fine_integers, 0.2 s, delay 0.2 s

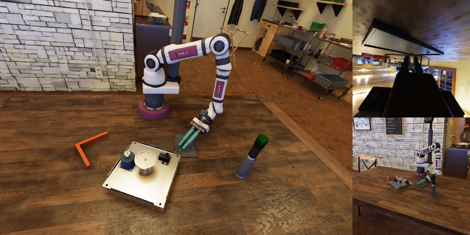R 295 106 787, 51 -72 -47, 81 58 0, 12. Camera 755 -66 1329, -75 20 -62, 17 98 11
29524,10647,78687,9673,18779,-5810,1179

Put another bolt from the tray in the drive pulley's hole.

30000,9956,77649,9589,18815,-5755,1179
